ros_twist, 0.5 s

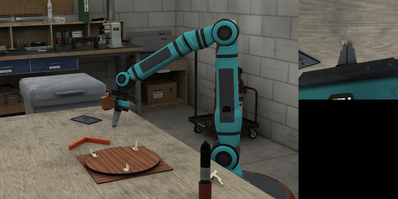R 521 -302 23, 34 8 -94, -25 97 -1, 0. Camera 1220 1724 644, -39 -89 -23, -91 41 -2

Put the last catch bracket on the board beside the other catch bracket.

twist: {linear: {x: 0.018, y: 0.104, z: 0.107}, angular: {x: -0.03, y: 0.05, z: 0.25}}
gripper: {position: 0.000}
